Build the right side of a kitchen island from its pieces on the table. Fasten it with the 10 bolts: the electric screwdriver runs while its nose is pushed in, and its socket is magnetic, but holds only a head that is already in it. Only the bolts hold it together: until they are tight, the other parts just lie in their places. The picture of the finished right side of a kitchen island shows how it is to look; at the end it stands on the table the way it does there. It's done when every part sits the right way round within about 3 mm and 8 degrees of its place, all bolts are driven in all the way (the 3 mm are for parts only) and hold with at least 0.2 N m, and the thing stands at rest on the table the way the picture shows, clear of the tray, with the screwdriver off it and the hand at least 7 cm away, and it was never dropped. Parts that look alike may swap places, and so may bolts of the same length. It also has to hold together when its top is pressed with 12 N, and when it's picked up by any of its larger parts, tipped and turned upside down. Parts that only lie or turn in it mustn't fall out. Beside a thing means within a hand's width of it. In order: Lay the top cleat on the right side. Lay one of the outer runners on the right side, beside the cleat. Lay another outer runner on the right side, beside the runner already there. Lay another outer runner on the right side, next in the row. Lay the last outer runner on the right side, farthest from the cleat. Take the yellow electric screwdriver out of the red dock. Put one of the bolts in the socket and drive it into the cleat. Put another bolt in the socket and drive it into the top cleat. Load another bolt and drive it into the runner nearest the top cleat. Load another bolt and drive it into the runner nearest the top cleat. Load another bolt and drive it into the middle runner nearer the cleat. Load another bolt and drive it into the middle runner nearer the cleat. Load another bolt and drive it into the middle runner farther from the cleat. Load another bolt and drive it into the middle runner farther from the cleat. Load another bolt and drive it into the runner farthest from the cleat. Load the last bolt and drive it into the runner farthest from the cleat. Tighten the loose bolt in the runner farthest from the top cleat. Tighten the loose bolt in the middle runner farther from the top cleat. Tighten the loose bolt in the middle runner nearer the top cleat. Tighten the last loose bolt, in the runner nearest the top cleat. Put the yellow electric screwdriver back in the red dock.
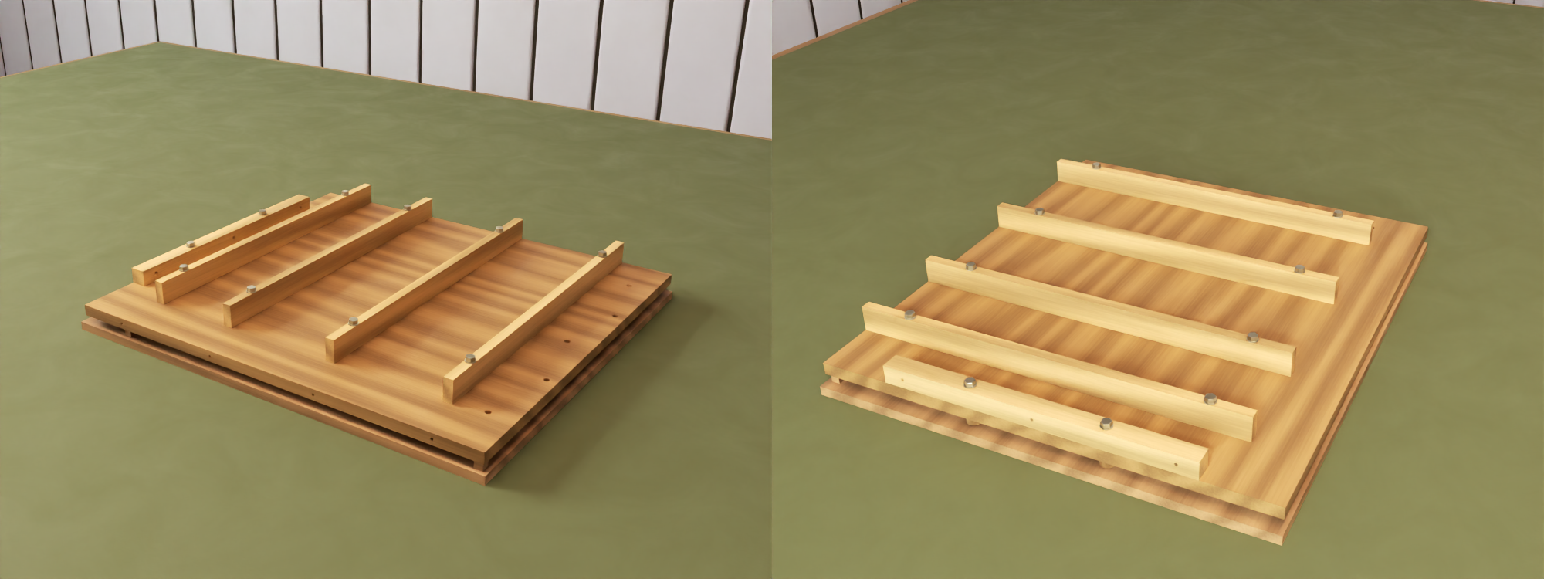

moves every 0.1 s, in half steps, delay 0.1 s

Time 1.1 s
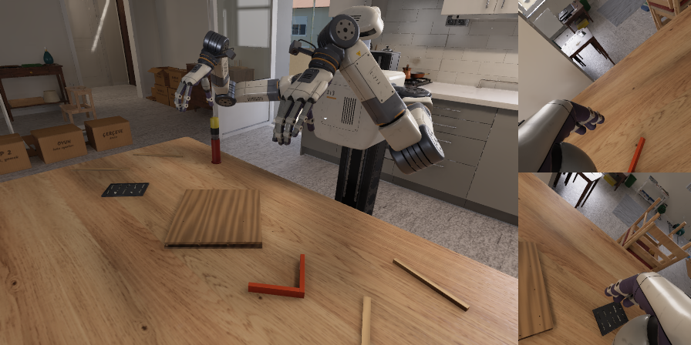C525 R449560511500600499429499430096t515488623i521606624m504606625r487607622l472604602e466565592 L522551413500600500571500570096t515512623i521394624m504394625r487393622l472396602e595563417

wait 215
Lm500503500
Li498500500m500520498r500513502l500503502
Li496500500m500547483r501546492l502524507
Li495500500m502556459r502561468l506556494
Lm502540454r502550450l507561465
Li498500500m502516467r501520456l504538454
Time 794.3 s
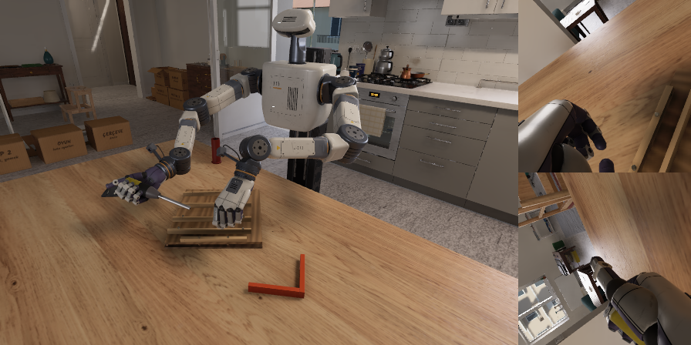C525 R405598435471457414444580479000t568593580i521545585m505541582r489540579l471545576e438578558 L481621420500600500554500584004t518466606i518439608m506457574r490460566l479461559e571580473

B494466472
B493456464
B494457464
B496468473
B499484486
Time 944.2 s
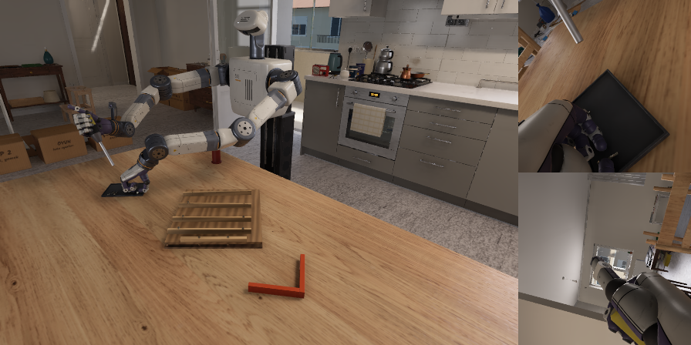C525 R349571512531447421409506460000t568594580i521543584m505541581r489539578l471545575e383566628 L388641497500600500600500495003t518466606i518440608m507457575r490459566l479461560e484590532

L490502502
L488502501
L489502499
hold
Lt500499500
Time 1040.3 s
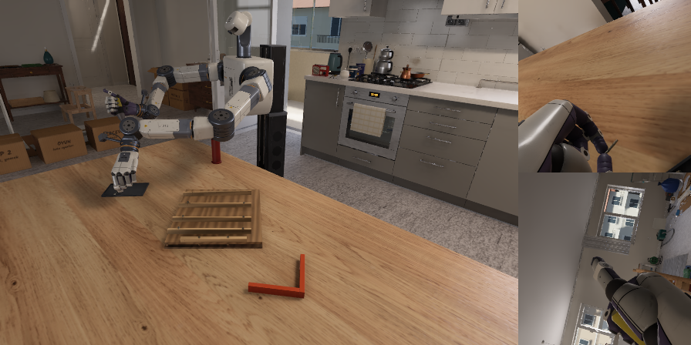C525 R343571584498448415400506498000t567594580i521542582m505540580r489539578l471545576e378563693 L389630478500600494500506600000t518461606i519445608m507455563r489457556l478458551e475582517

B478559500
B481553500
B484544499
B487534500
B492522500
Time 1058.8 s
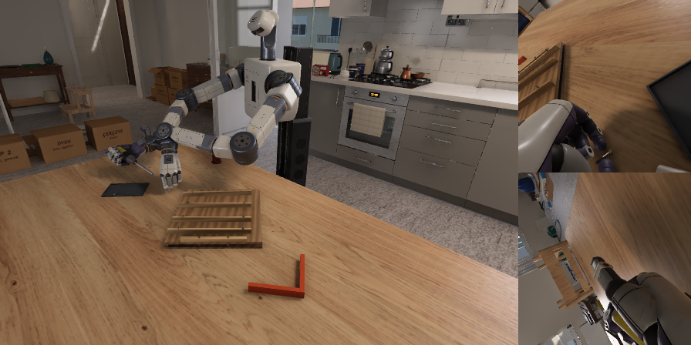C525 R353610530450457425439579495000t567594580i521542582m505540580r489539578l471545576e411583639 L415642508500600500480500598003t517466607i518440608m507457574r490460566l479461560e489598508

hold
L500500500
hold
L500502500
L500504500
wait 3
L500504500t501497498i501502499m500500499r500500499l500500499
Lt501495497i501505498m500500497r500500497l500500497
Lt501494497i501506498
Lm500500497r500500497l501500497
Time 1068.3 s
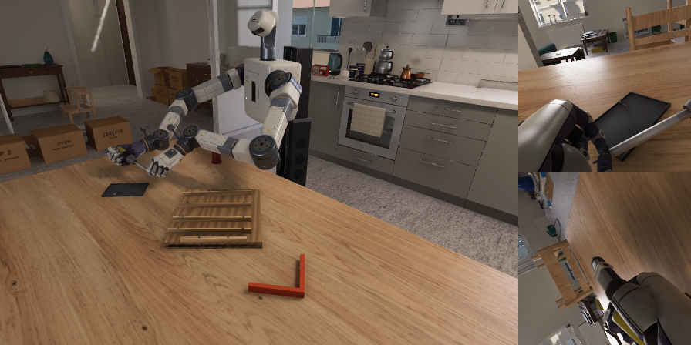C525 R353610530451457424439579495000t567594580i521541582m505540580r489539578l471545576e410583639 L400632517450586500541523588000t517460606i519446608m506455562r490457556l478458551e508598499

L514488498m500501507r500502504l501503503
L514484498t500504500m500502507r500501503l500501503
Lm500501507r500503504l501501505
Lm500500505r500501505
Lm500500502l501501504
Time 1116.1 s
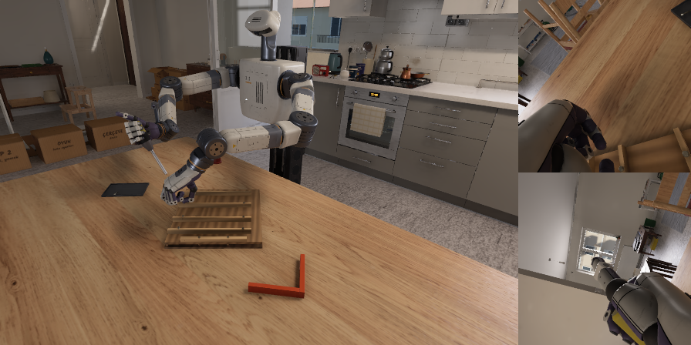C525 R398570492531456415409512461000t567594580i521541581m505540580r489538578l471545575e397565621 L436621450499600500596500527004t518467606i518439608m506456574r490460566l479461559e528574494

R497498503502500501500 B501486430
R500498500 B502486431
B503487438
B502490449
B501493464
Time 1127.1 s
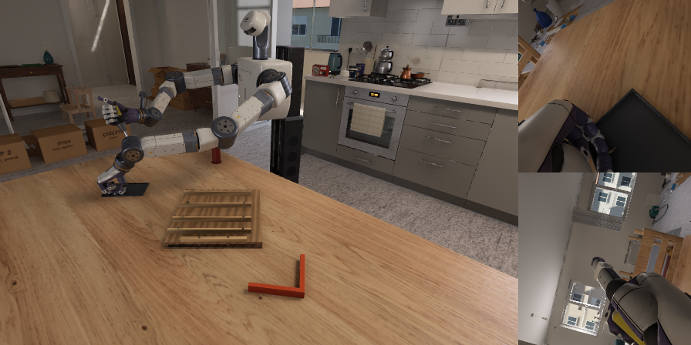C525 R358570540505456410401512489000t567594580i521540581m505540580r489538578l471545575e393565659 L370641494499600500600501492000t518460605i519447607m507455562r490457556l478458551e470588519

hold
L503500499
L503490499t500496499
L505478504500506500500
L507466510500514500500
L515472525500528500500
L525484536500544500500i501506496
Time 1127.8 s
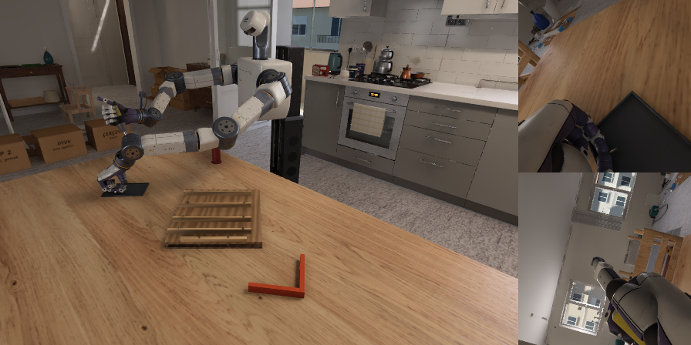C525 R358570540505456410401512489000t567594580i521540581m505540580r489538578l471545575e393565659 L371637495500600500599500486000t518459605i519447607m507455562r490457556l478458551e471587517

L532498546500556500500
L534500546500560500500
L533502548500562500500
L534500546500560500500
L533500548500562500500
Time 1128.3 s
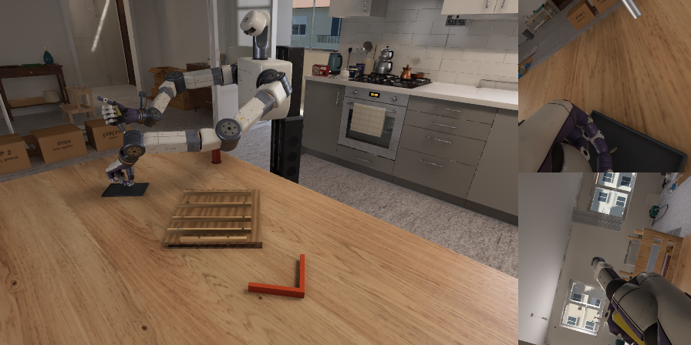C525 R358570540505456410401512489000t567594580i521540581m505540580r489538578l471545575e393565659 L378636506500600499583500444000t518459605i519447607m507455562r490457556l478458551e473589517

L533500548501560498500
L533502548501560498500
L535502547501560498500
L535502547501562498500
L535500547501562498500
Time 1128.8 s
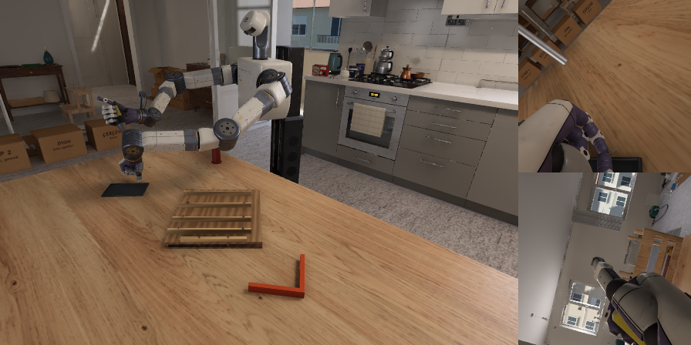C525 R358570540505456410401512489000t567594580i521540581m505540580r489538578l471545575e393565659 L386637517500600499545499411000t518459605i519447607m507455562r490457556l478458551e471589519

L533500548500560500500e487494509
L532500550500560500500
L531500547501558498500
L530506545501556498500
L523518531501540498500
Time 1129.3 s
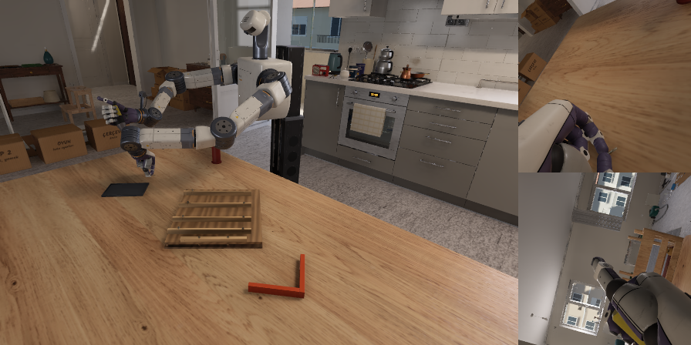C525 R358570540505456410401512489000t567594580i521540581m505540580r489538578l471545575e393565659 L394637529499600499497499400000t518459605i519447607m507455562r490457556l478458551e468588521

L514532517500522500500
L506528505
hold
L500502500
hold
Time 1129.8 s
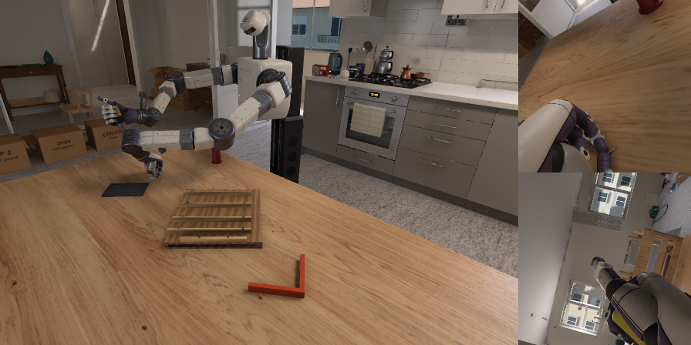C525 R358570540505456410401512489000t567594580i521540581m505540580r489538578l471545575e393565659 L396642532499600499483499402000t518459605i519447607m507455562r490457556l478458551e467590523

hold
Lt500497499
Lt500498499i501503498
Lt500501500i500499500
Lt500503500i500497500
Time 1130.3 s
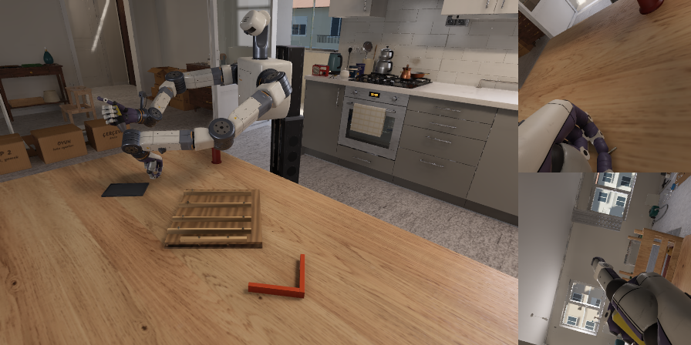C525 R358570540505456410401512489000t567594580i521540581m505540580r489538578l471545575e393565659 L396642532499600499483499401000t518459605i519446607m507455562r490457556l478458551e467590523

hold
Lm500500501
hold
Lt500502500i499496500
hold
Lt500502500
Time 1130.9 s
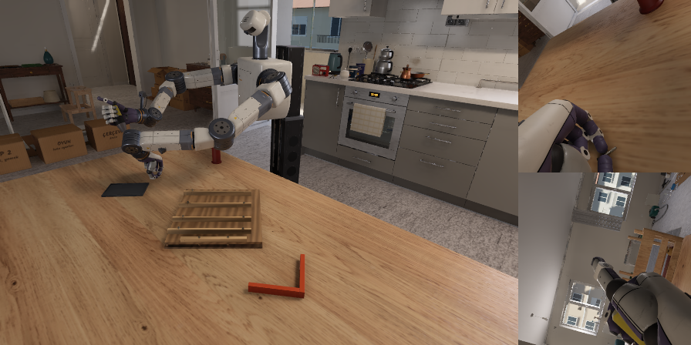C525 R358570540505456410401512489000t567594580i521540581m505540580r489538578l471545575e393565659 L396642532499600499483499401000t518463605i519442607m507455563r490457556l478458551e467590523

hold
L502494501
L500484500
L500470500i500500501m500501503r500501502l500501501
L498458499t500501501m500501505r500502506l501502505
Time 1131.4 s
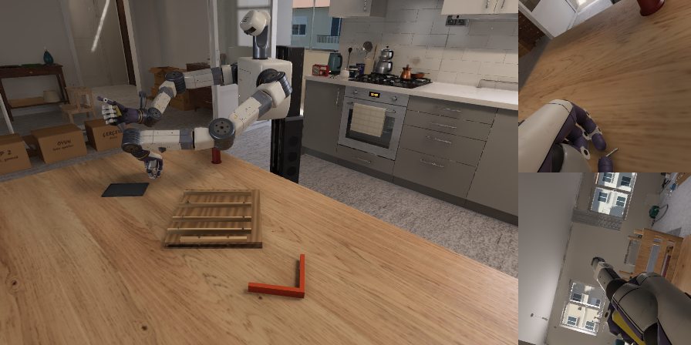C525 R358570540505456410401512489000t567594580i521540581m505540580r489538578l471545575e393565659 L396639532499600499483499401002t518464605i518440607m507455564r490457557l478458551e467589522

L500464500500474500500m500500506r500501504l500501503
L500480500500432500500t500501501m500500506r500503504l501501505e562528461
L503494499501396498500m500501505r500502504l501501504
L503500499500384500500t500501500m500501504l501501504
L502500501502382501500
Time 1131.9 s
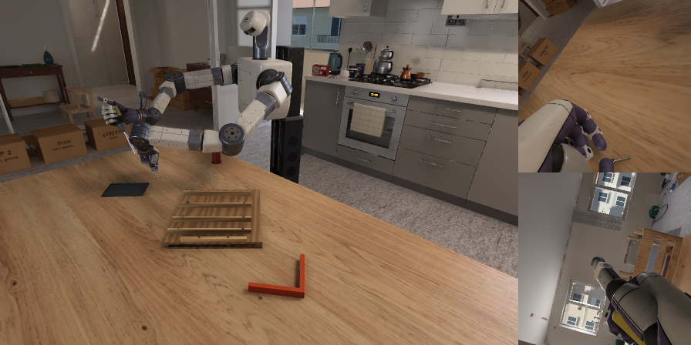C525 R358570539505456410401512489000t567594580i521540581m505540580r489538578l471545575e393565659 L396635531501600499538498408003t518466606i518440608m507456573r490461564l479461558e481596514

L501500503501380503500r500499502l500500501
L501498503501382503500l500500501
L501500503499384502500
L499500502499386502500
L499500502500384500500
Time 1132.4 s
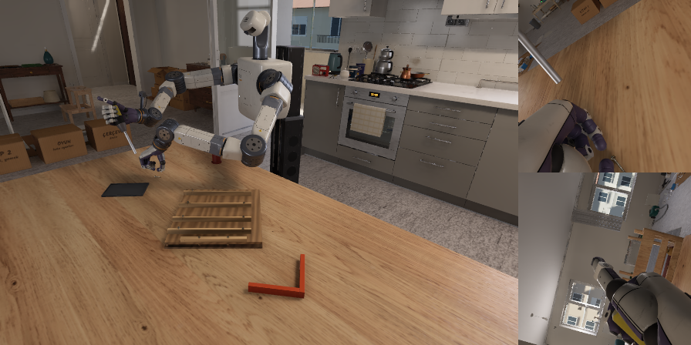C525 R358570540505456410401512489000t567594580i521540581m505540580r489538578l471545575e393565659 L397635532501600499598499479003t518466606i518440608m507456574r490460566l479461560e498603511

L499500502499382502500
L499500502499380502500
L499500502500382500500
L499500502500380500500
L500502500499380497500
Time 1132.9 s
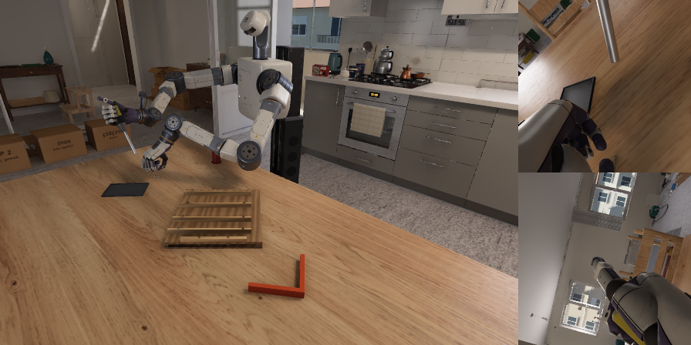C525 R358570540505456410401512489000t567594580i521540581m505540580r489538578l471545575e393565659 L396635532500600501572499569003t518466606i518440608m507456574r490460566l479461560e490612523

L499500502497380497500
L509496504497404497500
L520490509498450499500e471522557
L537488506498482499500e505556590
L545490503e520562595
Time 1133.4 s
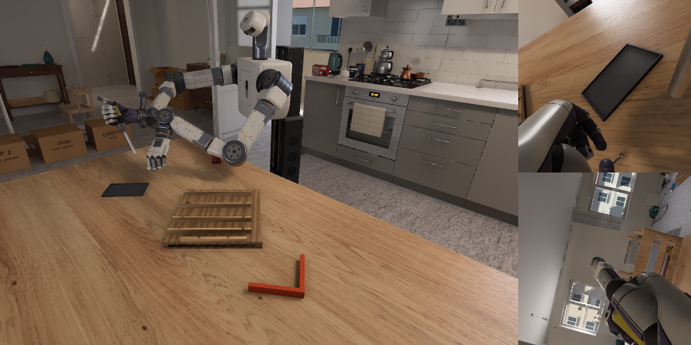C525 R357570540505456410401512489000t567594580i521540581m505540580r489538578l471545575e393565659 L399633532498600500519500598003t518466606i518440608m507456574r490460566l479461560e479619541

L545494503e519548582
L528498502499500497500
hold
hold
hold
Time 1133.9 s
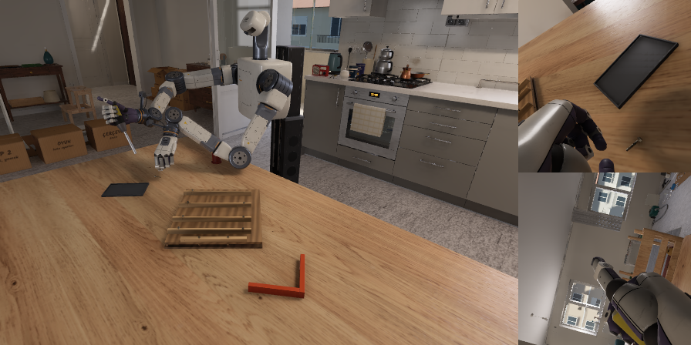C525 R358570540505456410401512489000t567594580i521540581m505540580r489538578l471545575e393565659 L405632533500600501518500598003t518466606i518440608m507456574r490460566l479461560e482625551

hold
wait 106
L501498498500502500500
L501498489500508500500
L501498478500514500500
L502498472498520499500
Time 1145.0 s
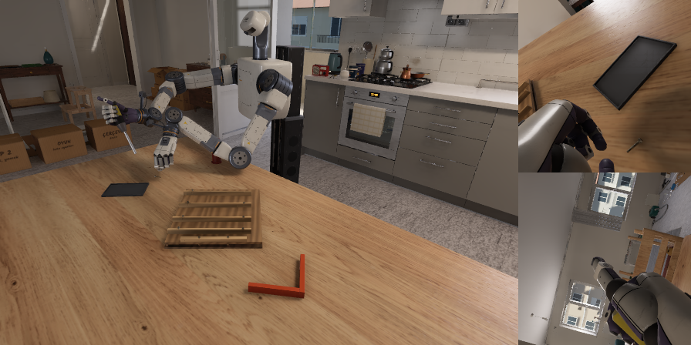C525 R358570540505456410401512489000t567594580i521540581m505540580r489538578l471545575e393565659 L405632531500600500522500598003t518466606i518440608m507456574r490460566l479461560e483625550

L502498472498520499500
L500498476499518502500
L499496482499514502500
hold
hold
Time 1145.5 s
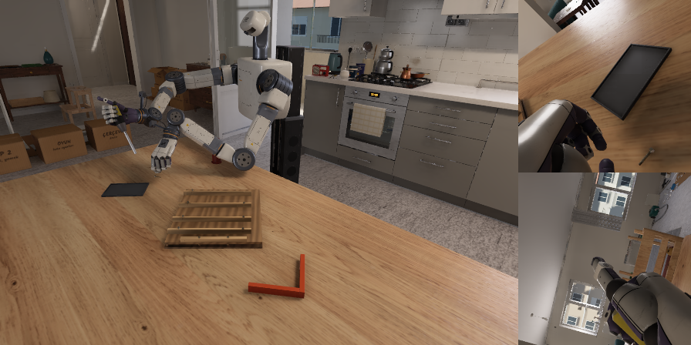C525 R358570540505456410401512489000t567594580i521540581m505540580r489538578l471545575e393565659 L405632526500600499535501594003t518466606i518440608m507456574r490460566l479461560e486625545

hold
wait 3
Le504488473
Le509472438
Le511456415
Le509450414
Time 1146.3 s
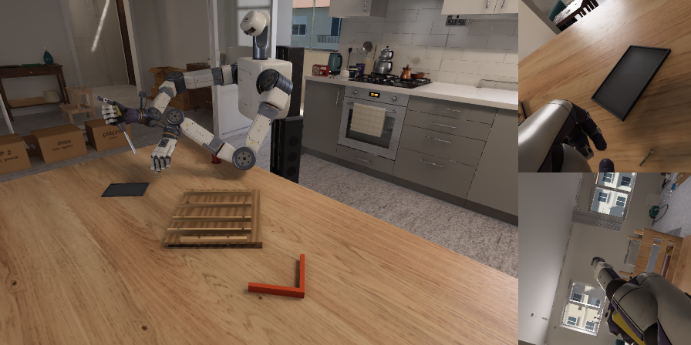C525 R358570540505456410401512489000t567594580i521540581m505540580r489538578l471545575e393565659 L405632526500600499535501594003t518466606i518440608m507456574r490460566l479461560e488620536

Le505444418
Le502440424
R500498500 Le500434429
Le499428436
Le496426441
